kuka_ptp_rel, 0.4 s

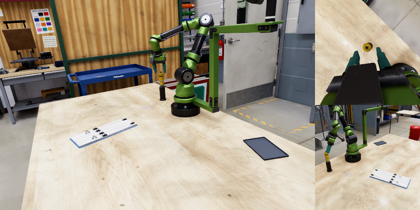R joints 5 -34 -47 136 -77 86 73, 15 -274 210, -26 -33 -91, -79 61 0, 52. Camera 621 1013 473, -38 -86 -33, -90 43 -8

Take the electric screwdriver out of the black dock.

PTP_REL {A1 -2.61, A2 2.91, A3 -8.96, A4 2.66, A5 -0.89, A6 -9.82, A7 4.91}
